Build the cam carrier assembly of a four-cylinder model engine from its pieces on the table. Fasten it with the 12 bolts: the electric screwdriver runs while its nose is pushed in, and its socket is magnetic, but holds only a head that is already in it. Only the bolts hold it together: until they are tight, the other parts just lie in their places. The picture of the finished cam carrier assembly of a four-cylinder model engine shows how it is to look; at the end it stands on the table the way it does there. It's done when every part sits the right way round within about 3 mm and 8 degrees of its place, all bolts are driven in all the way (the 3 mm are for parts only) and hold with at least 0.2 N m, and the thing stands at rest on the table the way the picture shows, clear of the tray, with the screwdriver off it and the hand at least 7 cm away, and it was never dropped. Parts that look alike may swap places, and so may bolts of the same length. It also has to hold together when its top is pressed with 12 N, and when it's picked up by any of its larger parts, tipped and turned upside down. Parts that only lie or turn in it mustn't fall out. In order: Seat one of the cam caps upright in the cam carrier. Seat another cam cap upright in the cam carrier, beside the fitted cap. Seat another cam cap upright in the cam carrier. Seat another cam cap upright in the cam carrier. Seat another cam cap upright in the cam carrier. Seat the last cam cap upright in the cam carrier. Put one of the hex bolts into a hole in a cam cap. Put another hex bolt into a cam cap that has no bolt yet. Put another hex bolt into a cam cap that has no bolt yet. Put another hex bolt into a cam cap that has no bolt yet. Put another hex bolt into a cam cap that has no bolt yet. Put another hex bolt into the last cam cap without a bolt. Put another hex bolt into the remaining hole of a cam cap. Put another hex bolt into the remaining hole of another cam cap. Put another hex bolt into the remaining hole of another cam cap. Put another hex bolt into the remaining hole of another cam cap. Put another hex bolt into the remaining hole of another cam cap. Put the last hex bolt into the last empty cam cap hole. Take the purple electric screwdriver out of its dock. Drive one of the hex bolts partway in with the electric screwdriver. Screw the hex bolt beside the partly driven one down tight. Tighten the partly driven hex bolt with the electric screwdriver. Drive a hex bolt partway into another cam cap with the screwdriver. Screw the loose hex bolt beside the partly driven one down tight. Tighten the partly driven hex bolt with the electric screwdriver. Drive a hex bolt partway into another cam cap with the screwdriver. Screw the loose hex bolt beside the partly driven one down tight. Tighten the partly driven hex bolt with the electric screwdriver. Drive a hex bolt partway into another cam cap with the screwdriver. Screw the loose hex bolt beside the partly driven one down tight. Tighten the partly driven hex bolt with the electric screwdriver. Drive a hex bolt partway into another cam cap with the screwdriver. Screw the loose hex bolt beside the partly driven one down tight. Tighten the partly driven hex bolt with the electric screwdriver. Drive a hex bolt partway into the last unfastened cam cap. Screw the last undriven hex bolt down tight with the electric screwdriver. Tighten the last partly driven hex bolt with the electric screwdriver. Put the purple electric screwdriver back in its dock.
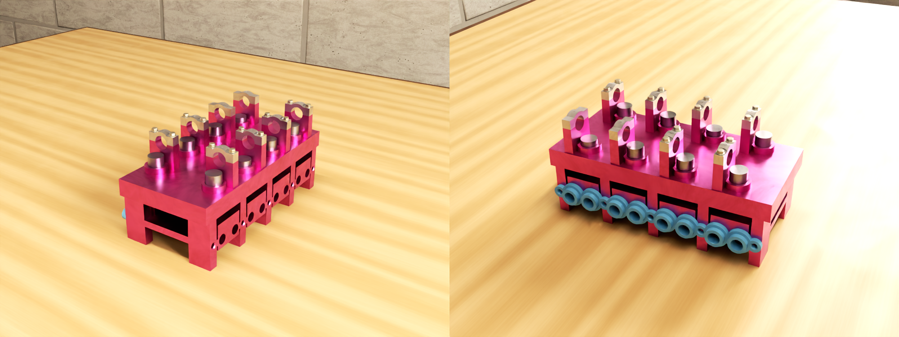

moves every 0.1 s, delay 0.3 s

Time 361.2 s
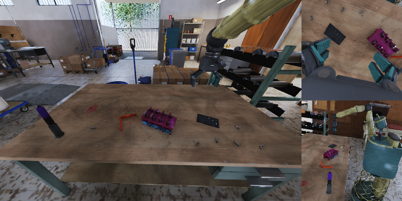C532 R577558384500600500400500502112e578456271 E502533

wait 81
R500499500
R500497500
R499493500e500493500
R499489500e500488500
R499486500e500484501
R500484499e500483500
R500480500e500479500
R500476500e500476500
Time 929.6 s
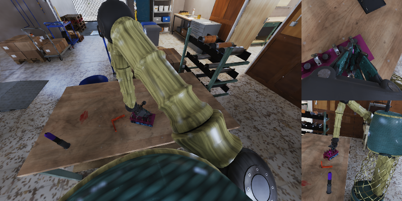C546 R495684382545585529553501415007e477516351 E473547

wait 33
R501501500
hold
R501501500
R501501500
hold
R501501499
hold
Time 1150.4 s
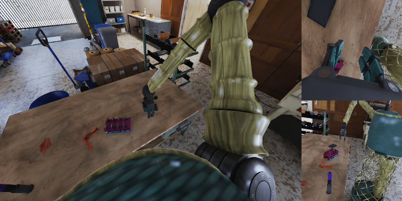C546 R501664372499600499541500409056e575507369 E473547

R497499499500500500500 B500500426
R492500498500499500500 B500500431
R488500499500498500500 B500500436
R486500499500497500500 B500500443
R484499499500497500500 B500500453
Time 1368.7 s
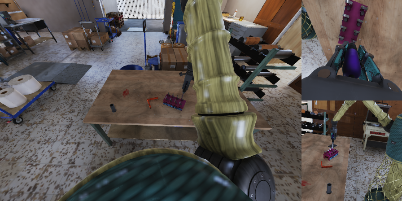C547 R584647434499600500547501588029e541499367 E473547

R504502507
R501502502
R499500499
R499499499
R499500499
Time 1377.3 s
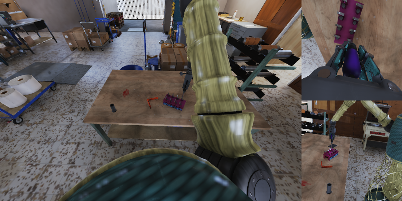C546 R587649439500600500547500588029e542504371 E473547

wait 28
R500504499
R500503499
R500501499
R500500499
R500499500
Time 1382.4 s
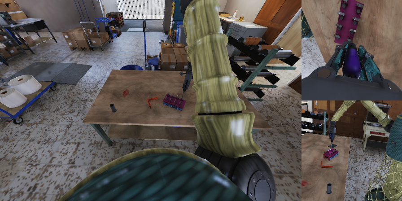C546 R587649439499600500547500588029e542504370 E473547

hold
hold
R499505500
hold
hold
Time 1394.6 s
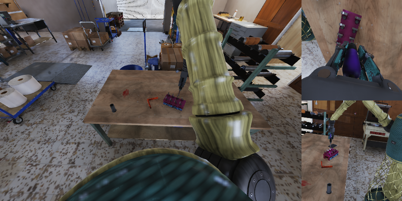C546 R576644443499600500547501588029e534502368 E473547

R500500500501500500500
R500499499
R499499499
hold
R499500500
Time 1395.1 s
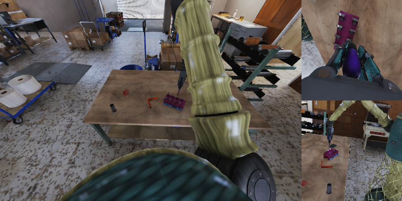C546 R575646445499600500547500588029e534504369 E473547

hold
R500499499
R500500499
hold
R499500499
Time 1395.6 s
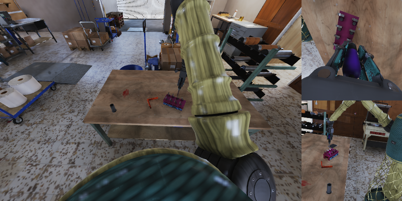C546 R575646445499600500547500588029e534504369 E473547

hold
R500500499
hold
hold
hold
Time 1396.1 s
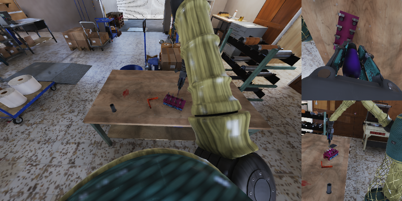C546 R575646445499600501547500588029e534504370 E473547

hold
hold
hold
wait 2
R499499499
R500496498
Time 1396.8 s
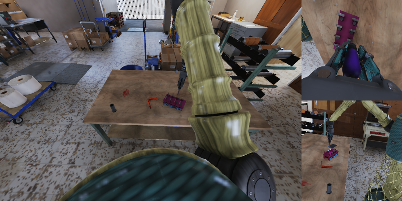C546 R575646445499600501547500588029e534504370 E473547

R501493495
R503492491
R503494489
hold
R500498498
hold
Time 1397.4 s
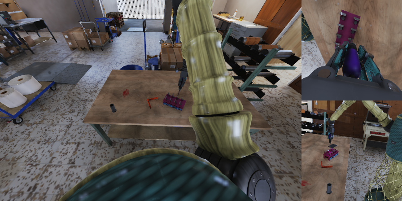C546 R576644442499600501547500588029e535501368 E473547

hold
hold
hold
R499498499
hold
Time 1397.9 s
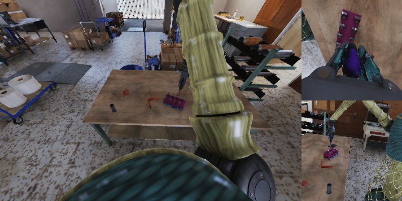C546 R577644441499600500547500588029e535501367 E473547

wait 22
R499499502
R498499506
R497500509
R497502507
R498502504
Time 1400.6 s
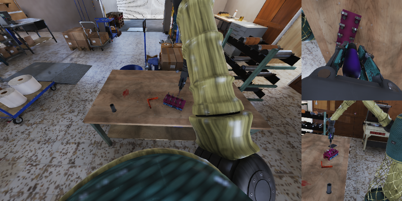C546 R576645442499600500547500588029e535502368 E473547

R499501501
hold
hold
R499499499
hold
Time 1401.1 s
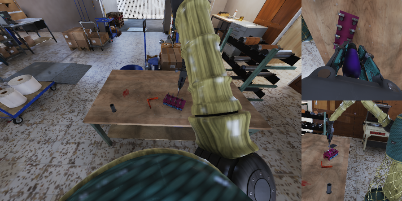C546 R576646445499600500547500588029e534504369 E473547

R500500499
hold
hold
R500500500
hold
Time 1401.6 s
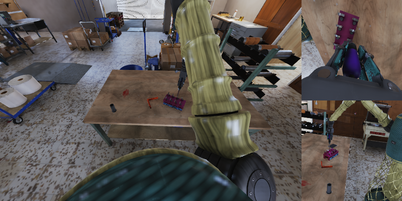C546 R576646445499600500547500588029e535504369 E473547

hold
hold
hold
hold
hold
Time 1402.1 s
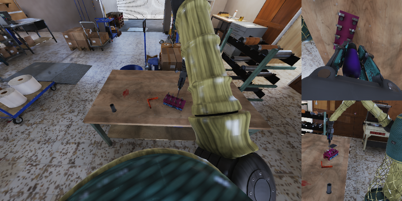C546 R576646445499600501547500588029e535504370 E473547

hold
hold
hold
hold
hold
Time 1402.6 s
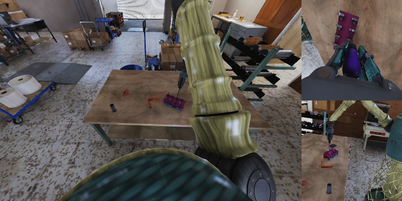C546 R576646445499600501547500588029e535504370 E473547

R500500499499501500500
R500500499499504500500
R499500499500506500500
R499500499500507500500
R499500499500508500500
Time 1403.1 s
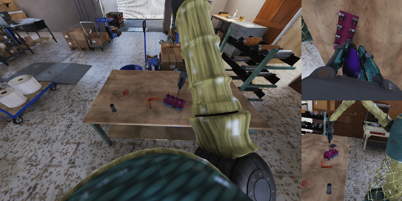C546 R576646445499600500549501587029e534505370 E473547

R500500499500508500500
R500501499500507499500
R500501500500507499500
R499500500500508500500
R500499500500508500500
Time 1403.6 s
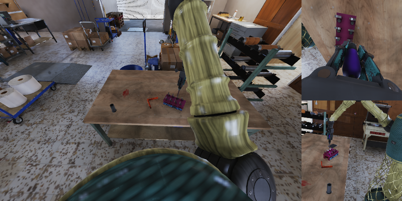C546 R576647445499600500561500580029e532505370 E473547

R500499499500506500500
hold
hold
hold
hold
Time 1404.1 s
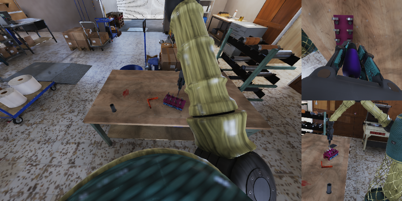C546 R576647445499600501569501572029e530506370 E473547

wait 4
R499500500
R499501500
R499502499
R500503499500501500500
R500503499
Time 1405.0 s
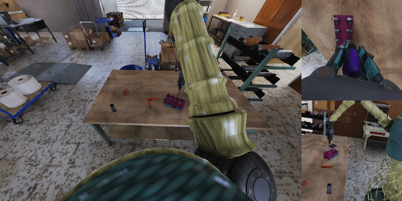C546 R576647445499600500569501572029e529507370 E473547

R500503500
hold
R499503499
R499504499
hold
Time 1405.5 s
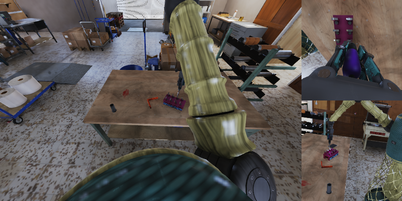C546 R576647445499600500570501572029e529507371 E473547

hold
R500504499
hold
hold
hold
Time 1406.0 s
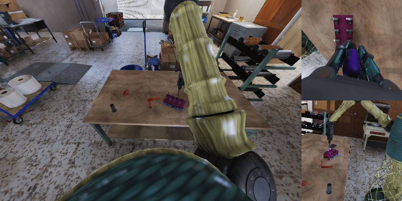C546 R576648445499600500570500572029e529507371 E473547

hold
hold
hold
hold
Re508499501
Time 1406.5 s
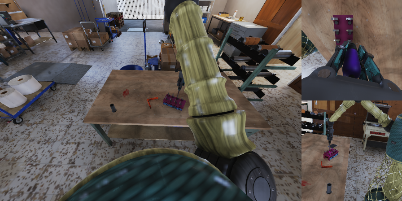C546 R576648445499600501570500572029e530507371 E473547

hold
hold
hold
hold
hold
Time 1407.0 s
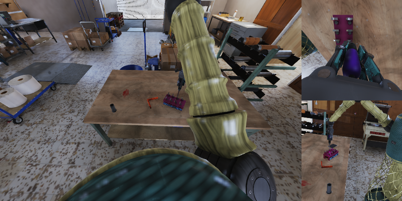C546 R576648445499600501570500572029e531507371 E473547

hold
hold
hold
hold
hold
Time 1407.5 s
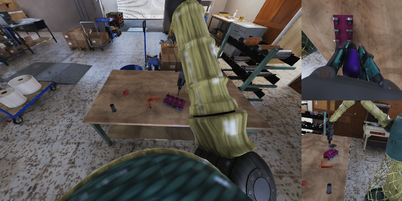C546 R576648445499600501570500572029e531507371 E473547

hold
hold
hold
hold
hold
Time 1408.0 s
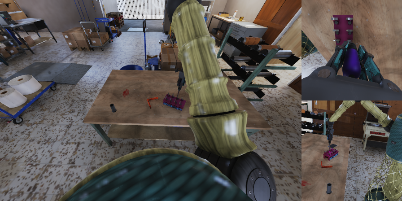C546 R576648445499600501570500572029e531507371 E473547

hold
hold
hold
hold
hold
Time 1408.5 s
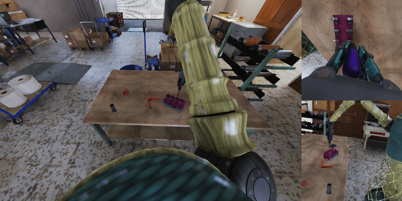C546 R576648445499600501570500572029e531507371 E473547

hold
hold
hold
hold
hold
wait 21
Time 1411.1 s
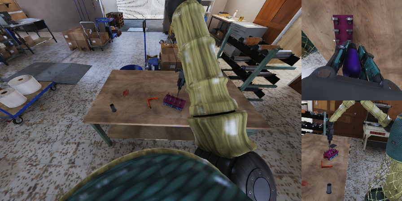C546 R576648445499600501570500572029e531507371 E473547

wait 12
R500500500
R500498500
R499495498500497500500
R499491496500493500500
R500488495500489500500
R500488493500485500500
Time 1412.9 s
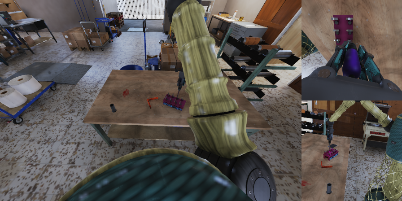C546 R576648445499600500569501572029e531506370 E473547

R499493494500485500500
R499497495500487500500
R499499497499492500500
R500498498
hold
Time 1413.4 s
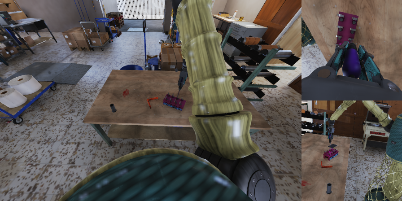C546 R576644442499600500551500586029e535501368 E473547

hold
hold
hold
hold
R499498499
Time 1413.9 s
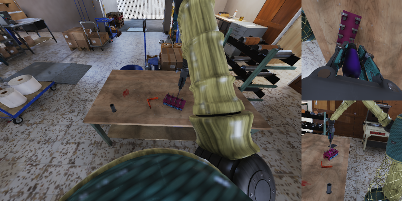C546 R576644442499600499547501588029e536501367 E473547

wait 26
R497499496501500500500
R494499493
R494500493
R496501495
R498502497
R499501499
